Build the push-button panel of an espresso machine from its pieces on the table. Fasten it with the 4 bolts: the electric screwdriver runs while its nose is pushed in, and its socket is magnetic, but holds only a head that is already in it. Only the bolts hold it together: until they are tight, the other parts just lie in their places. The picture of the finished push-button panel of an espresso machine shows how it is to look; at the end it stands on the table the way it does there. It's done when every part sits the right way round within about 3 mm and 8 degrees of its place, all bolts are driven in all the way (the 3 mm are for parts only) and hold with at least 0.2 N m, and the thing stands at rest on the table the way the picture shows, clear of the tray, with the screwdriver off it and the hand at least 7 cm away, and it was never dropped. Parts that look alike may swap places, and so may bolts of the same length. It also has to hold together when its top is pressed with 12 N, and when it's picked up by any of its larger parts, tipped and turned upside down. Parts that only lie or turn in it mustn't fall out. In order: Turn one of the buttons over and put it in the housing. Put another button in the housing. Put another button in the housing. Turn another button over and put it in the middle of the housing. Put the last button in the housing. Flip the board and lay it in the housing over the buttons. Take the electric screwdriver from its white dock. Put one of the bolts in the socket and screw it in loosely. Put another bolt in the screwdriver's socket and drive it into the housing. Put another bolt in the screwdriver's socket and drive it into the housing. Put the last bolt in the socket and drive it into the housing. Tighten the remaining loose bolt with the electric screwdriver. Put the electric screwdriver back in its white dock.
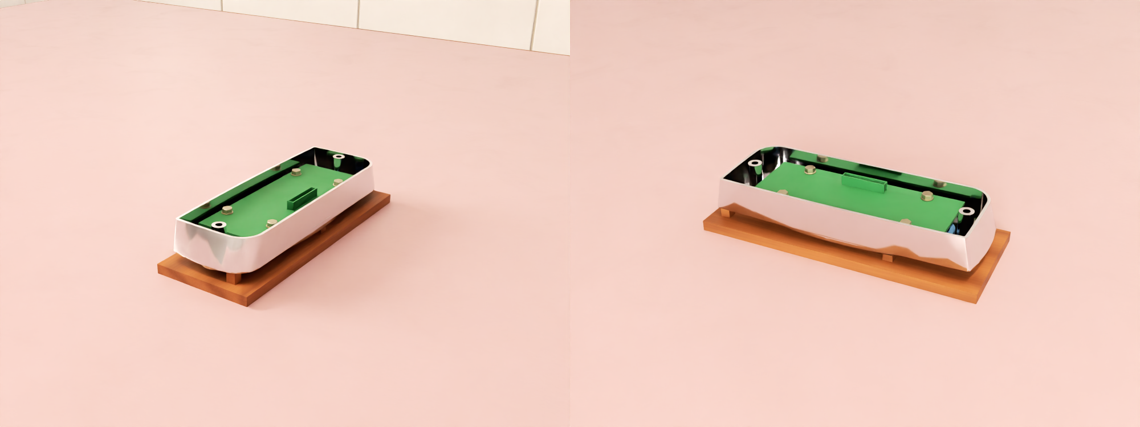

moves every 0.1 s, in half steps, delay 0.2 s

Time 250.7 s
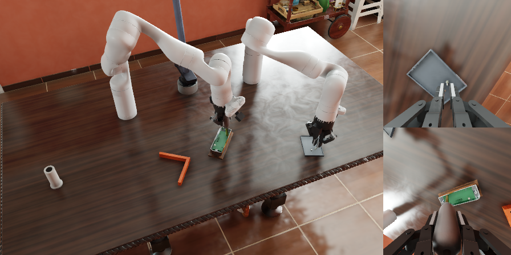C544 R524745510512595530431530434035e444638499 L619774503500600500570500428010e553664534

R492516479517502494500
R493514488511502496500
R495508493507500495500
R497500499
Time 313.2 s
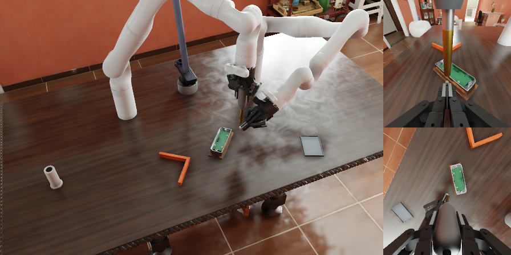C544 R541722518500600499418501557035e473626553 L544764518421547460455500589002e663691593

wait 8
R500502500
R500510500
R500516500
R499518498
R499514498
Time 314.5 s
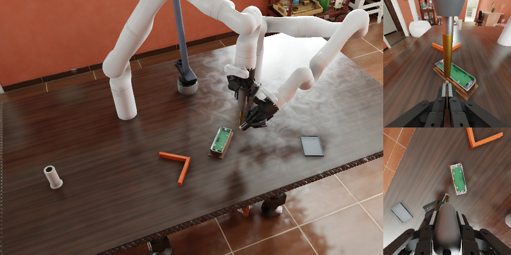C544 R541723518500600499418501557035e473626553 L544764518421547460455500589002e663691593

R499512498
R500508500
R502506499
R500504500500490500500
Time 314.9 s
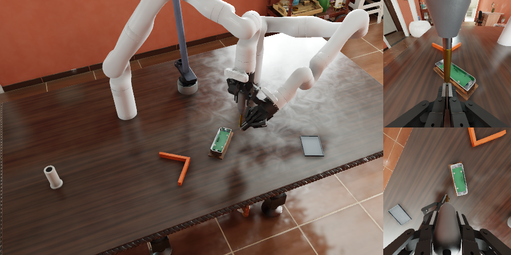C544 R541727517500600499418501557035e474627553 L544764518421547460455500589002e663691593

R500502500500474500500
R498500501500464500500
R498500501500462500500
R500500500500460500500
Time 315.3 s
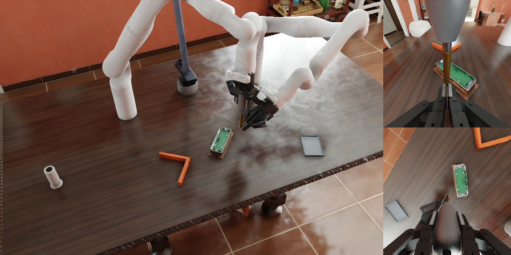C544 R541728517500600499411501546035e474627553 L544764518421547460455500589002e663691593

R500500500500460500500
R500500500502462499500
R500500500500462500500
R500500500500462500500
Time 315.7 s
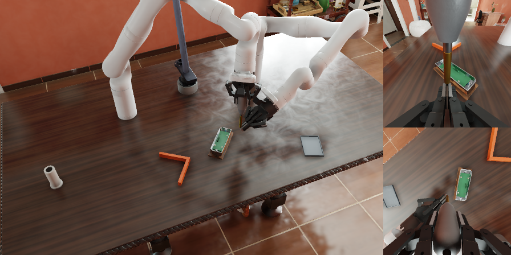C544 R541728517500600499402501518035e472627550 L544764519421547461455500589002e663691593

R500500500499462498500
R498500501502462499500
R501500502500460500500
R501500502500460500500
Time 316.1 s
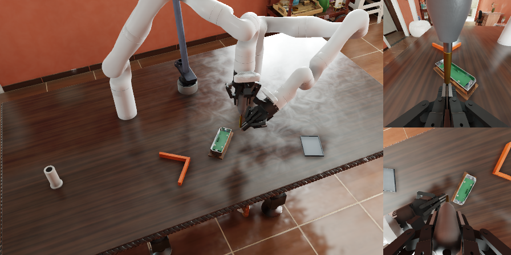C544 R540728517501600499401501490035e471626548 L544764518421547461455500589002e663691593

R500500500500462500500
R500500500502462499500
R500500500502462499500
R500498500500462500500
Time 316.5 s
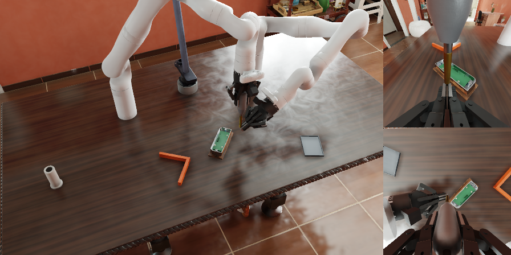C544 R540728517501600499408500461035e470626546 L544763519421547461455500590002e663691593

R499496503500462500500
R499496498502472499500
R499498498502486499500
R501498502 L500500500
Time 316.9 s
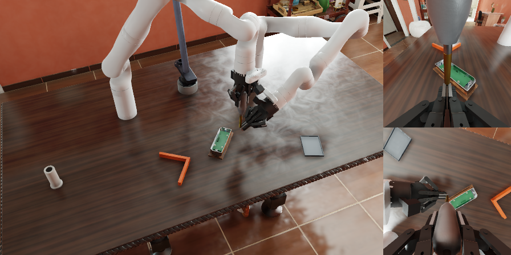C544 R540728517501600500422501438035e469626544 L544763519421547461455500589001e663691593

hold
hold
hold
hold
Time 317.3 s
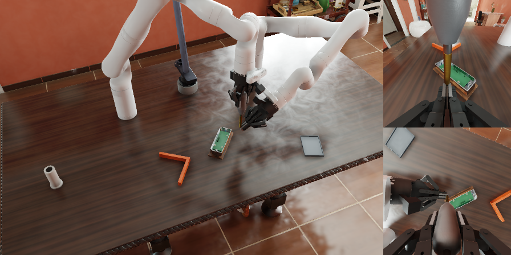C544 R540728517501600500424501435035e469626543 L544763519421547461455500589001e663691593

hold
R500498500
hold
hold
hold
L500502500500500500514
L500502500500500500504
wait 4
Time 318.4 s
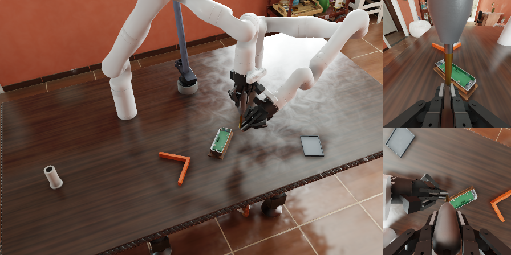C544 R540728517501600500424501435035e469626543 L544764518421547460455500589010e663691593

L505498502
L518496508
L540490522
L564486536
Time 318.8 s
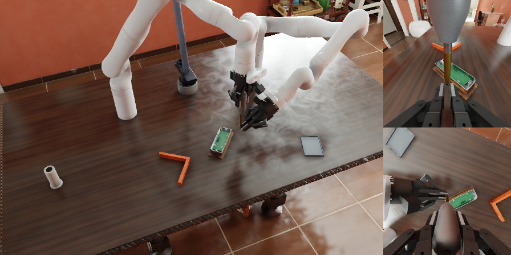C544 R540728517501600500424501435035e469626543 L544763519421547461455500589010e664691593

R498492501 L581484552500502500535
R498482501 L582488562
R486480503 L568492563
R467494510500496500500 L543496548
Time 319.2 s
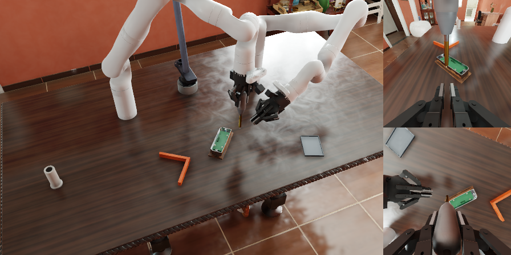C544 R540727517501600500424501435035e469626543 L559761527421547461455500590010e667689610

R444512516500494500500 L523500528
R429520522500492500500 L509500512
R425526521500492500500
R435530520500494500500
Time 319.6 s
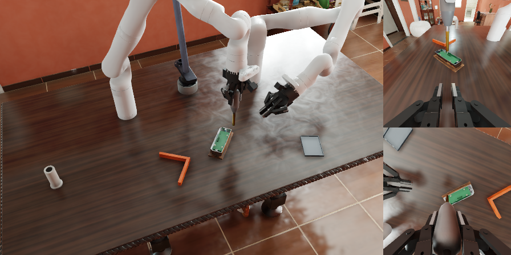C544 R532728520501600500426501433035e463622545 L567760536421547461456500590027e669689627

R454532515501496502500 L500502500
R477530508
R492526503
hold
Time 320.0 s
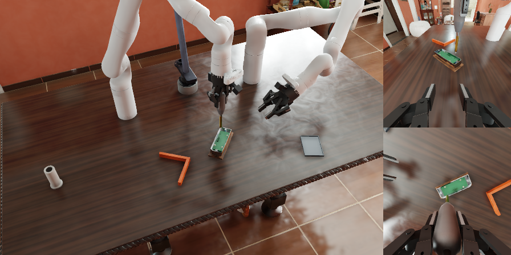C544 R520734523501600500429501430035e454617547 L567760536421547461456500590045e669689628

hold
hold
hold
hold
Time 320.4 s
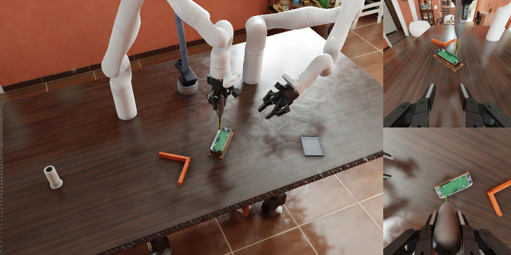C544 R519737524501600500429501430035e455618547 L567760536421547461456500590045e669689628

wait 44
R500500500
R501502497
R503506497
R502508495
R502508495
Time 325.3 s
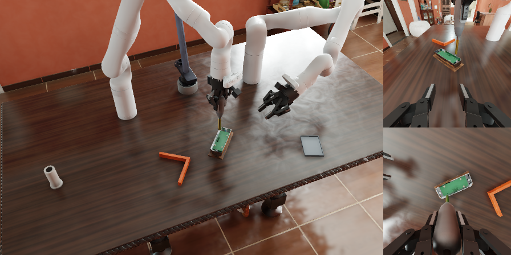C544 R520738523501600500429501430035e456618547 L567760536421547461456500590045e669689628

R502508495
R503508497
R502506499
R500504500
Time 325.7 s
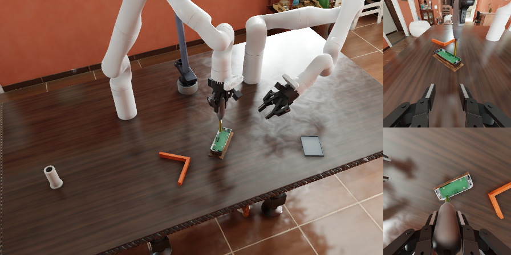C544 R520740522501600500429501430035e457619546 L567760536421547461456500590045e669689628

R498504501
hold
R500502500
R500502500
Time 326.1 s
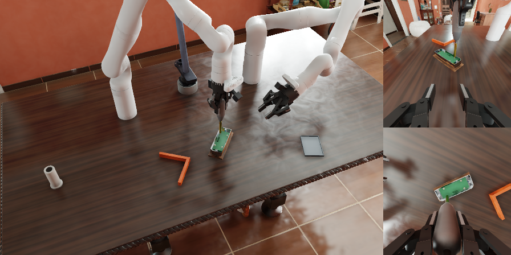C544 R520741522501600500429501430035e458619545 L567760536421547461456500590045e669689628

R500502500
R500502500
hold
R500502500
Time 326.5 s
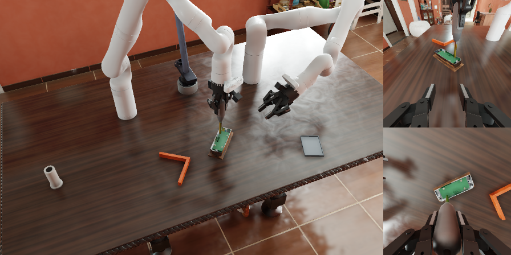C544 R520742522501600500429501430035e458619545 L567760536421547461456500590045e669689628

hold
hold
R500498500
hold
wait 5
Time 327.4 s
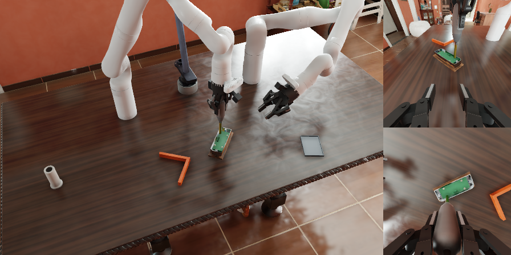C544 R520742522501600500429501430035e458619545 L567760536421547461456500590045e669689628

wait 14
R500500500
R500502500
R498506501
R498508501
R498510501
R498510501
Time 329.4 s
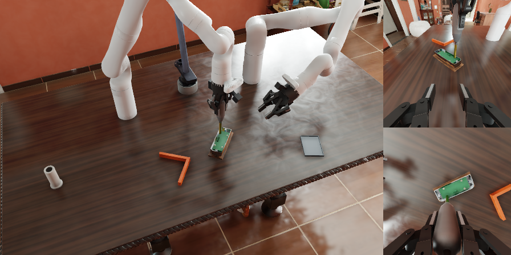C544 R520742522501600500429501430035e458619545 L567760536421547461456500590045e669689628

hold
R498510501
hold
hold
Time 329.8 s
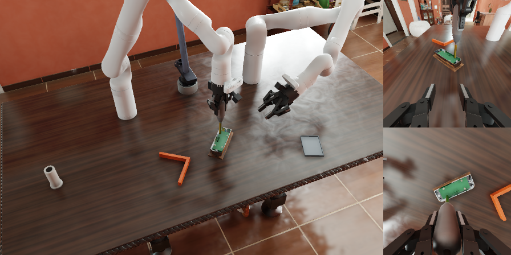C544 R520743522501600500429501430035e458619545 L567760536421547461456500590045e669689628

hold
hold
R500508500
hold
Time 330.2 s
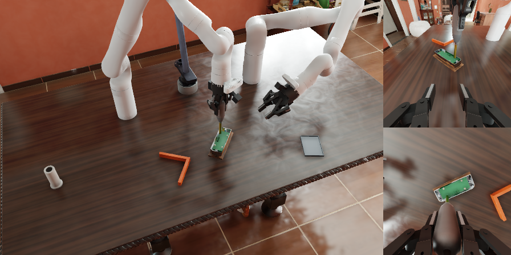C544 R520743522501600500429501430035e458619545 L567760536421547461456500590045e669689628

R498510501
hold
hold
R498508501500500500500
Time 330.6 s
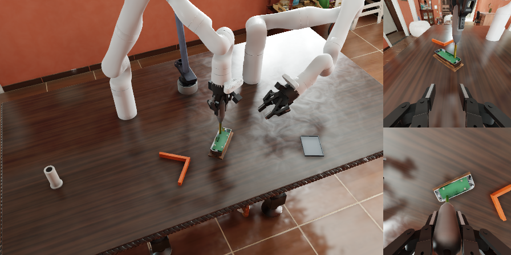C544 R520743522501600500429501430035e459620545 L567760536421547461456500590045e669689628

R498510501
hold
hold
hold
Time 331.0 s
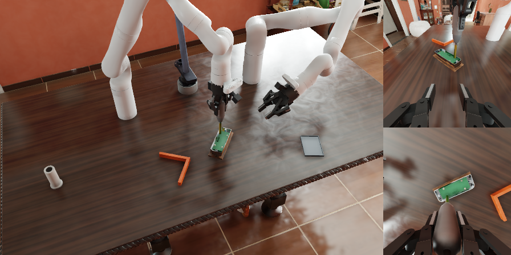C544 R520743523501600500429501430035e458619545 L567760536421547461456500590045e669689628

R497510499
hold
hold
hold
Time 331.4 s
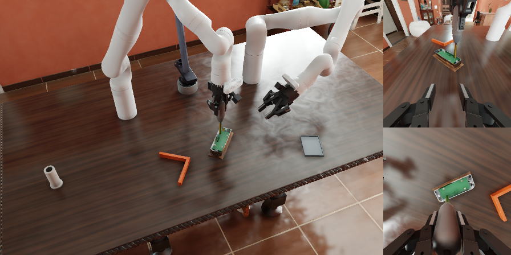C544 R520744522501600500429501429035e458619545 L567760536421547461456500590045e669689628

hold
hold
R500510500
hold
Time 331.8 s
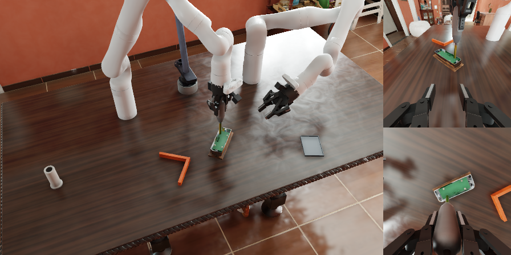C544 R520744522501600501429501430035e458619545 L567760536421547461456500590045e669689628

R498510501
R498510501
hold
hold
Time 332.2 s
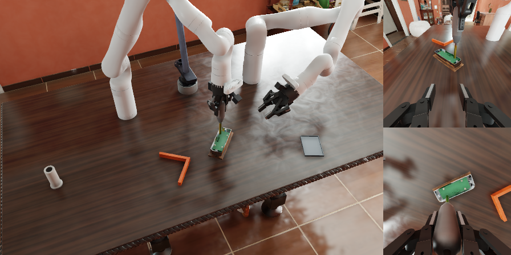C544 R520744522501600500429501430035e459620545 L567760536421547461456500590045e669689628

R498510501
hold
R498510501
hold
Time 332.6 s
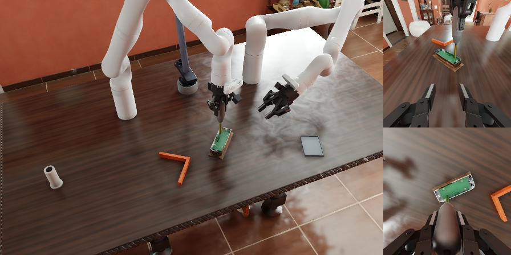C544 R520744522501600500429501430035e459620545 L567760536421547461456500590045e669689628

hold
hold
hold
hold
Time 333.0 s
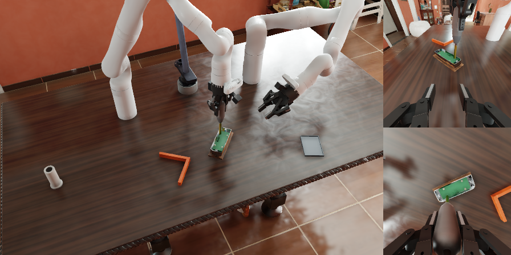C544 R520744522501600500429501429035e459620545 L567760536421547461456500590045e669689628

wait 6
R498508501
R499504503
R499500503
R501498502
R502500506496500501500
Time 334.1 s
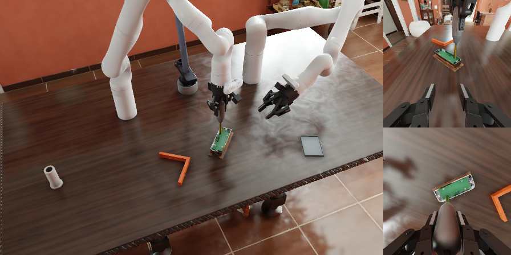C544 R520744523501600500429501430035e459620545 L567760536421547461456500590045e669689628

R505504513489500504500
R506504523481500507500
R508504527477500508500
R508506529476500509500
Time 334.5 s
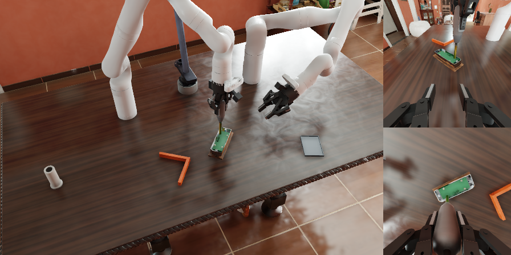C544 R521743524499600496429497430035e460619548 L567760536421547461456500590045e669689628

R512510532474500510500
R512512532472500510500
R512514532474500510500
R510514528477500508500
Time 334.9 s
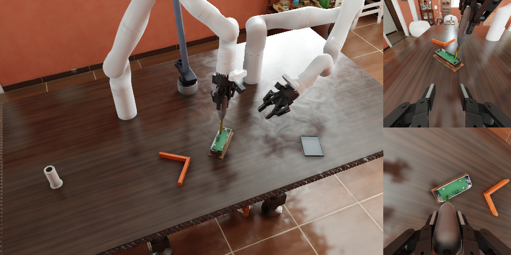C544 R523744530492597477430478432035e466621560 L567760536421547461456500590045e669689628

R510514526479498508500
R508512521483498506500
R505510515489500504500
R503504508494500500500
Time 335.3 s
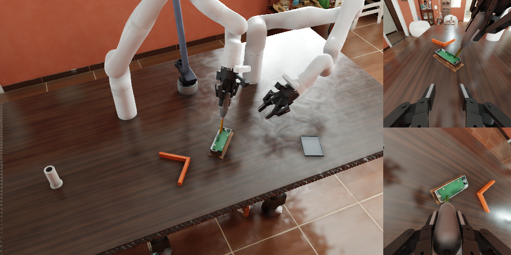C544 R525746537485590458432460438035e475627573 L567760536420547461456500590045e669689628

R501498504
R500492500
R500486500
R500484500
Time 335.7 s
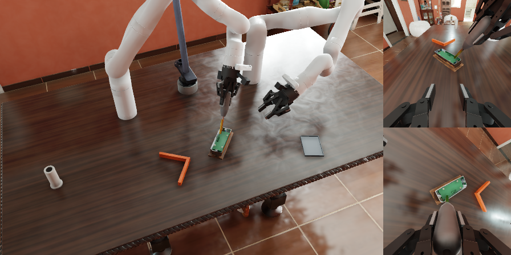C544 R526747539484586453433455441035e478630577 L567760536421547461456500590045e669689628

R500484500
R502488499
hold
R500498500
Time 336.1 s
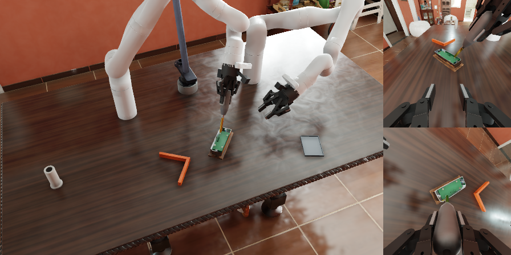C544 R526745538484587453433456441035e476628577 L567760536421547461456500590045e669689628

hold
hold
hold
hold
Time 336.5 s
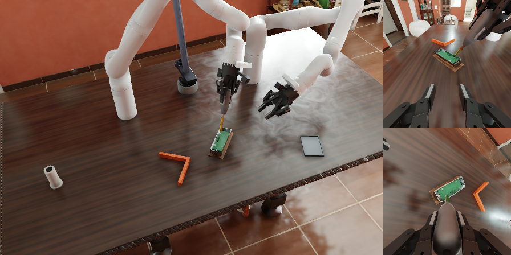C544 R526744538484587453433456441035e476628577 L567760536421547461456500590045e669689628

hold
hold
hold
R500498500
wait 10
R500488500
R499476496503500501500
R494462483509500497500
R486456461519500493500
R479456442526500490500
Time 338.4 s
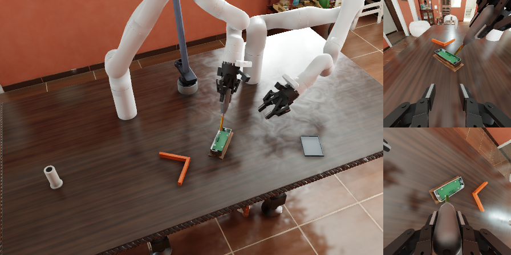C544 R526742538484587454433456440035e475627576 L567760536421547461456500590045e669689628

R473464431531500491500
R470476428533500490500
R471486426532500488500
R474500429530500489500
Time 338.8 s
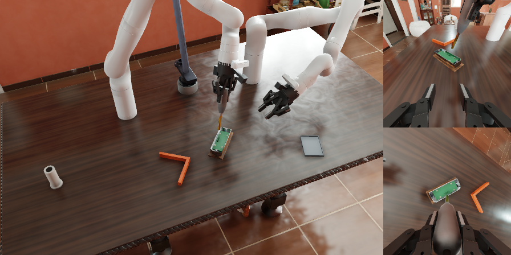C544 R522734528489594469431470434035e463619563 L567760536421547461456500590045e669689628

R475514430528500490500
R479520442524500491500
R484520457518502491500
R492512477511502496500
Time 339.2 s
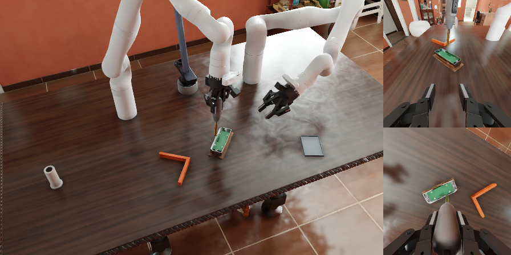C544 R516734513497600491430491429035e455617548 L567760536421547461456500590045e669688628

R495504491504500499500
hold
R500498500
hold
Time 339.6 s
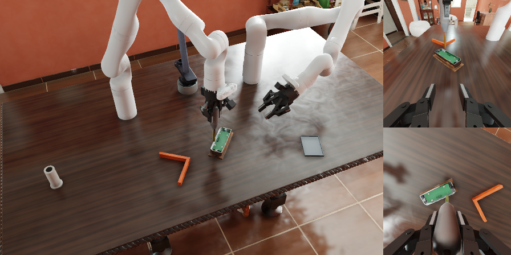C544 R513737506501600500429501430035e454618541 L567760536421547461456500590045e669688628

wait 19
R500500500
R504506499
R505514496
R505518496
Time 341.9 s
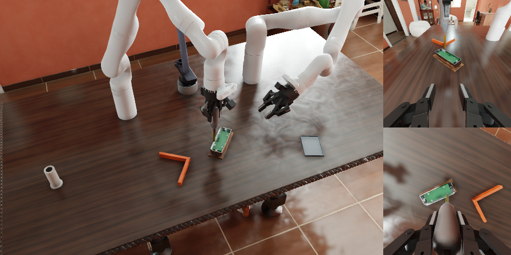C544 R513737506501600500429500429035e454618541 L567760536421547461456500590045e669689628

R503516497
R500512500
R500508500
R500506500
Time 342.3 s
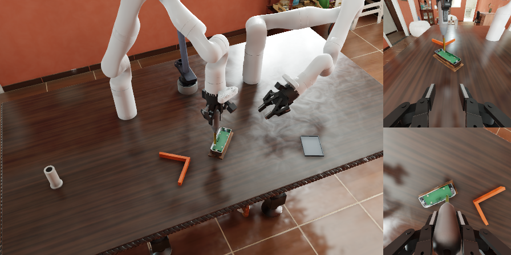C544 R514741506501600500429500429035e456619540 L567760536421547461456500590045e669689628

R498508501
R496508501
R496510501
R496510501
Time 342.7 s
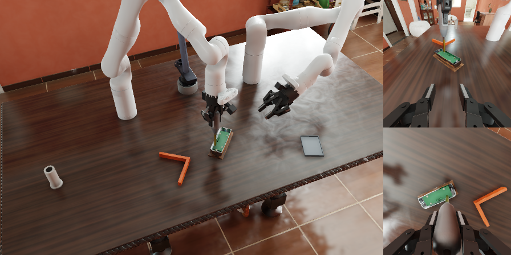C544 R514742506501600500429500429035e456620540 L567760536421547461456500590045e669689628

R499510503
hold
hold
R497510503
